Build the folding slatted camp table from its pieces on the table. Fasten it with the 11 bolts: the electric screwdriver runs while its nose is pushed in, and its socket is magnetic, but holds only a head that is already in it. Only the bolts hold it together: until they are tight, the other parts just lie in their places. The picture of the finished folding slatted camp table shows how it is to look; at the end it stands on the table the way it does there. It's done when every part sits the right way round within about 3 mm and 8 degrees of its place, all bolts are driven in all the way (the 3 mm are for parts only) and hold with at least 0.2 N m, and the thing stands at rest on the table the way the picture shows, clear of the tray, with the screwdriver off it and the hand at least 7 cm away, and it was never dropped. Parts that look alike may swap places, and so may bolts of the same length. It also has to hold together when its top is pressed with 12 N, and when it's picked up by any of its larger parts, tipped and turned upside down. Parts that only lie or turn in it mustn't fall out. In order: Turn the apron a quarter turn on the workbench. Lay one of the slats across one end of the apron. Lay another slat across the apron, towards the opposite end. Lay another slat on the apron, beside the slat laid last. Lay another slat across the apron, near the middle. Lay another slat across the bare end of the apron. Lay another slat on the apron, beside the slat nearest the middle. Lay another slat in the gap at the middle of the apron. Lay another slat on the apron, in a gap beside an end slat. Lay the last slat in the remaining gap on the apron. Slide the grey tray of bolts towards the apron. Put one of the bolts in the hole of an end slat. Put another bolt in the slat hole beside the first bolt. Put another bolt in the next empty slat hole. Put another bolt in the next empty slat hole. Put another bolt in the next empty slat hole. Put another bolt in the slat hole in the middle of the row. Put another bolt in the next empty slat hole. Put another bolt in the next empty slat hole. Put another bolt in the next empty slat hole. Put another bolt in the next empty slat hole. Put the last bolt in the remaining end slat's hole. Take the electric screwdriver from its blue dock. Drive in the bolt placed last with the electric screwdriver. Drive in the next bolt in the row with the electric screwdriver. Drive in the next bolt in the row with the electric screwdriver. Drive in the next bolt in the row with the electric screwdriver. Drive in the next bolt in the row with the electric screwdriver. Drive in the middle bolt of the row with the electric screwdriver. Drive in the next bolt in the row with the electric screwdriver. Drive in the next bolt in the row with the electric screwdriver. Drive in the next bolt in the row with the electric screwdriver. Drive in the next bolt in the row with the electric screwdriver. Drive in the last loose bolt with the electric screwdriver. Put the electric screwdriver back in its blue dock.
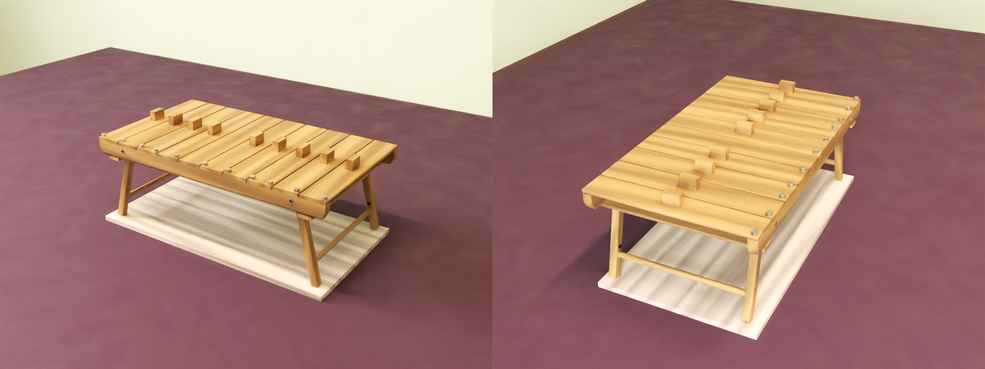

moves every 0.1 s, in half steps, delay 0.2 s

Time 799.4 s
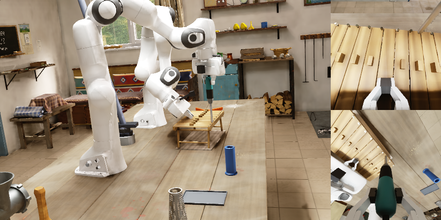C513 R546571681500600500551500414031e439482640 L525616707570569481474500403000e490487785

R509494521
R505496513
hold
R500498500
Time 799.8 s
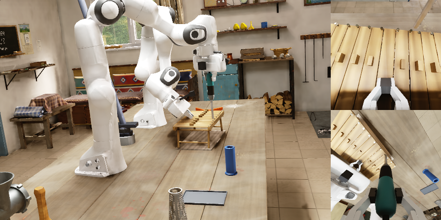C513 R547568685500600500551500414031e441483641 L525616707570569481474500403000e490487785

hold
hold
hold
hold
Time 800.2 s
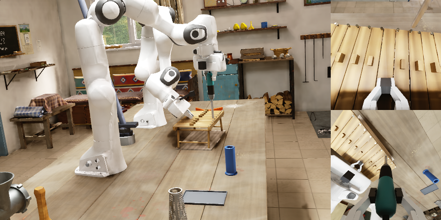C513 R548568686500600500551500414031e441483641 L525616707570569481474500403000e490487785

hold
hold
hold
hold
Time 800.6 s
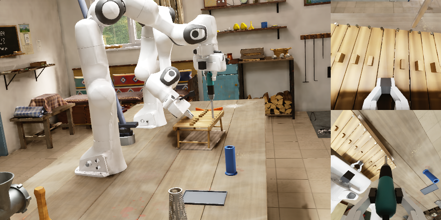C513 R548568686500600500551500414031e441483641 L525616707570569481474500403000e490487785

hold
hold
hold
hold
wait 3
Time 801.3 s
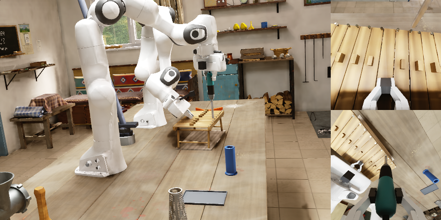C513 R548568686500600500551500414031e441483641 L525616707570569481474500403000e490487785

hold
R500502500
R498506500
R498510500
R498508500
R500508500
R502508500
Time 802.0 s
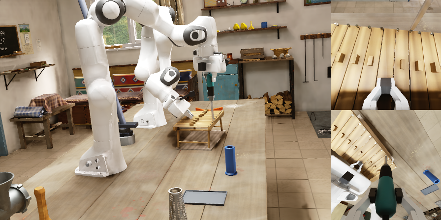C513 R547570686500600500551500414031e441483641 L525616707570569481474500403000e490487785

R502508500
R500510498
R500512498
R500512500
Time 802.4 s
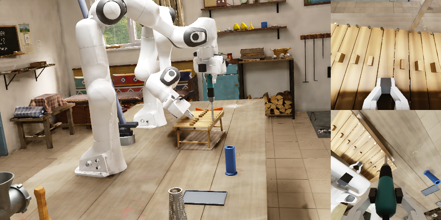C513 R548571686500600500551500414031e442483642 L525616707570569481474500403000e490487785

R500512500
R498512500
hold
hold
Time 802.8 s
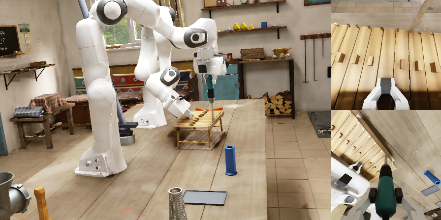C513 R548572686500600500551500414031e443483642 L525616707570569481474500403000e490487785

hold
R500510498
hold
hold
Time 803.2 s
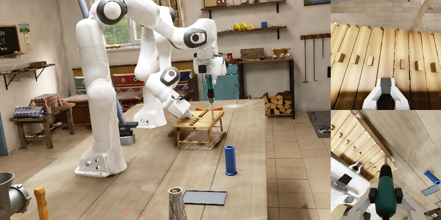C513 R548572686500600500551500414031e443483642 L525616707570569481474500403000e490487785

hold
hold
R498510500
hold
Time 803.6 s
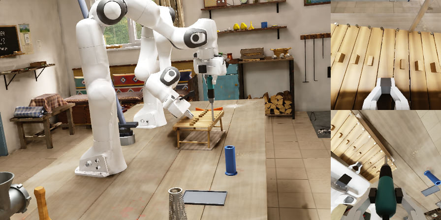C513 R548572686500600500551500414031e443483642 L525616707570569481474500403000e490487785

hold
hold
hold
hold
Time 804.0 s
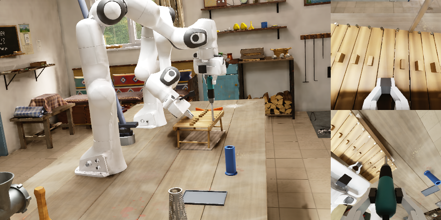C513 R548572686500600500551500414031e443483642 L525616707570569481474500403000e490487785

hold
R500510500
hold
hold
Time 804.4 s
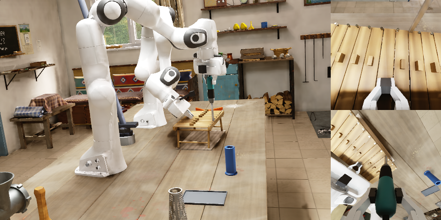C513 R548572686500600500551500414031e443483642 L525616707570569481474500403000e490487785

R498510498
hold
hold
hold
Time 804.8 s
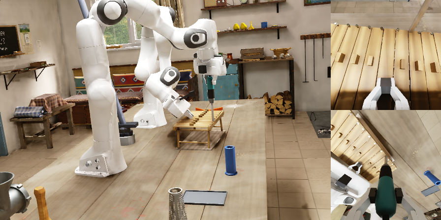C513 R548572686500600500551500414031e443483642 L525616707570569481474500403000e490487785

hold
R498510500
hold
R500510500
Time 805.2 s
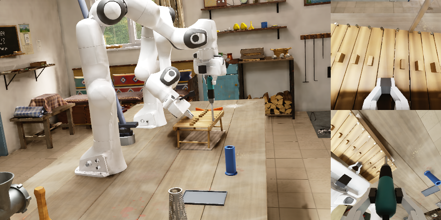C513 R548572686500600500551500414031e443483642 L525616707570569481474500403000e490487785

hold
hold
R498510498
hold
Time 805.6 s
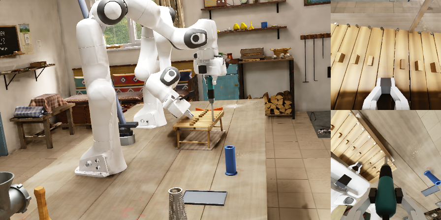C513 R548573686500600500551500414031e443483642 L525616707570569481474500403000e490487785

hold
hold
hold
R500510500
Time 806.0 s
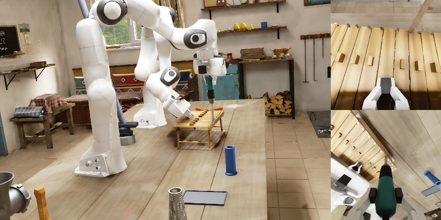C513 R547573686500600500551500414031e443483642 L525616707570569481474500403000e490487785

hold
hold
R498510498
hold
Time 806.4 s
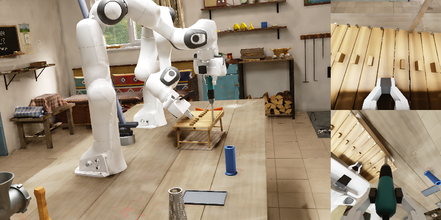C513 R548573686500600500551500414031e443483642 L525616707570569481474500403000e490487785

hold
hold
hold
hold
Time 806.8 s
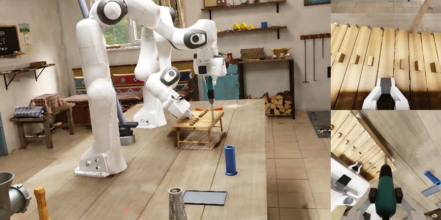C513 R548573686500600500551500414031e443483642 L525616707570569481474500403000e490487785

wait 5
R498506500
R498496500
R498492500
R498504498
R500510500
R500514500
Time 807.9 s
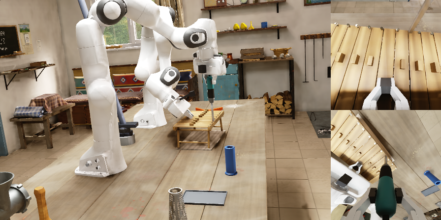C513 R547572686500600500551500414031e442483642 L525616707570569481474500403000e490487785

R500514500
hold
R498506498
R498498498
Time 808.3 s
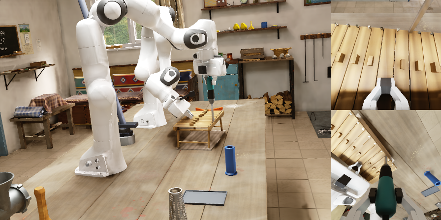C513 R547573686500600500552500415031e443483642 L525616707570569481474500403000e490487785

R500490500
R502480502
R504474509
R512476526
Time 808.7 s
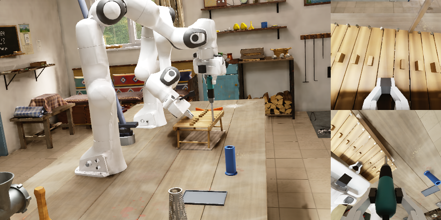C513 R547572686500600500551500414031e442483642 L525616707570569481474500403000e490487785

R516490535
R513496532
R507496523
hold
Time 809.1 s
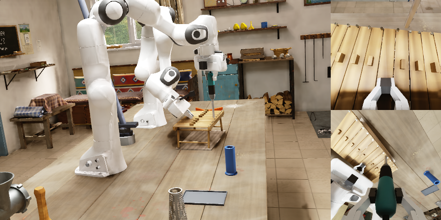C513 R549568690500600500551500414031e444483643 L525616707570569481474500403000e490487785

hold
hold
hold
hold
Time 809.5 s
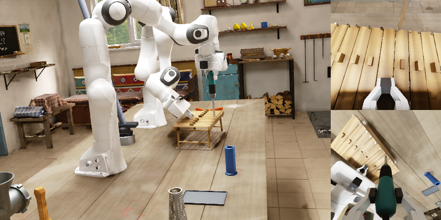C513 R550568693500600500551500414031e446484643 L525616707570569481474500403000e490487785

hold
hold
hold
hold
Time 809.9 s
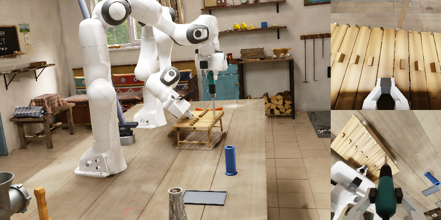C513 R550568693500600500551500414031e446484643 L525616707570569481474500403000e490487785

hold
hold
hold
hold
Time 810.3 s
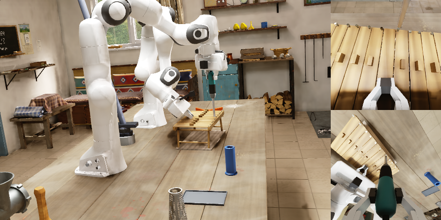C513 R550568693500600500551500414031e446484643 L525616707570569481474500403000e490487785

hold
hold
hold
hold
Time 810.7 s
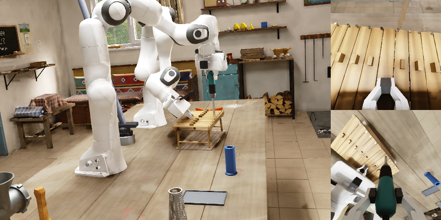C513 R550568693500600500551500414031e446484643 L525616707570569481474500403000e490487785

hold
R502500500
R502504500
R502508500
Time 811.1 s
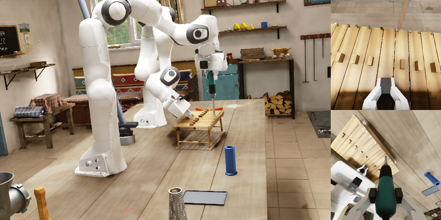C513 R550568693500600500551500414031e446484643 L525616707570569481474500403000e490487785

R500508500
R500508500
R500508500
R500508500
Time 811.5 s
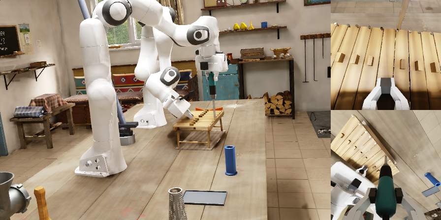C513 R551570693500600500551500414031e447484644 L525616707570569481474500403000e490487785

R500510500
R500514500
R498514498
R498514498
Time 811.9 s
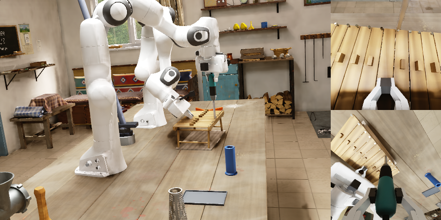C513 R551570693500600500551500414031e447484644 L525616707570569481474500403000e490487785

R498516500
hold
R498516502
hold
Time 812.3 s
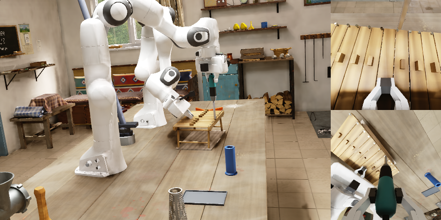C513 R551571693500600499551499414031e447484644 L525616707570569481474500403000e490487785

hold
hold
hold
hold
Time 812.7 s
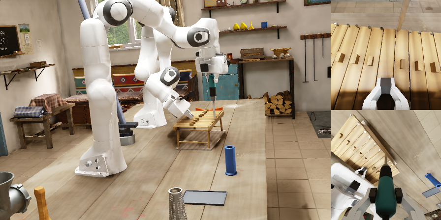C513 R551572693500600500551500414031e447484644 L525616707570569481474500403000e490487785

hold
hold
hold
hold
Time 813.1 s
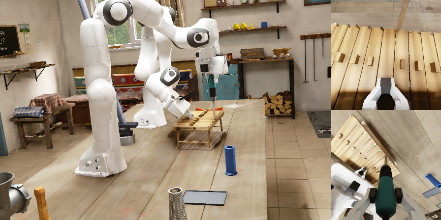C513 R551572693500600500551500414031e447484644 L525616707570569481474500403000e490487785

hold
R500512498
hold
hold
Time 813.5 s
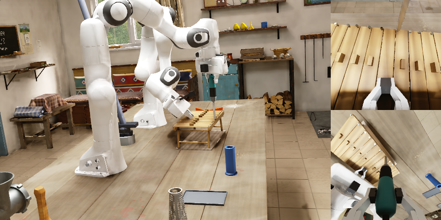C513 R551572693500600500551500414031e447484644 L525616707570569481474500403000e490487785

hold
hold
hold
hold
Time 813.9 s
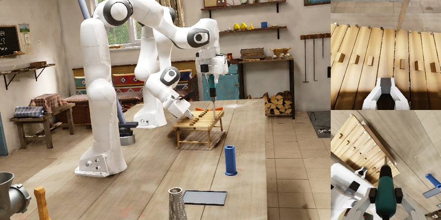C513 R551572693500600500551500414031e448484644 L525616707570569481474500403000e490487785

hold
R498512498
hold
hold
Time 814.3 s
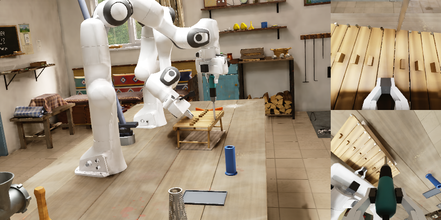C513 R551572693500600500551500414031e448484644 L525616707570569481474500403000e490487785

hold
hold
hold
hold
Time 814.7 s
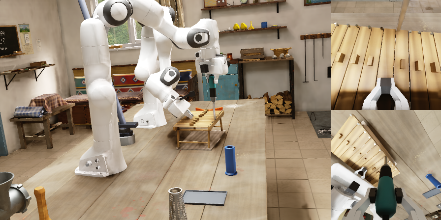C513 R551572693500600500551500414031e447484644 L525616707570569481474500403000e490487785

hold
hold
R498512500
hold
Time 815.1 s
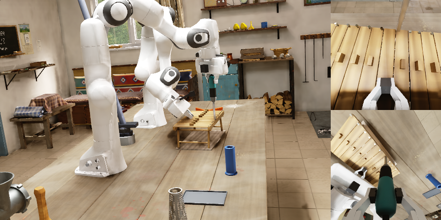C513 R551572693500600500551500414031e447484644 L525616707570569481474500403000e490487785

hold
hold
hold
hold
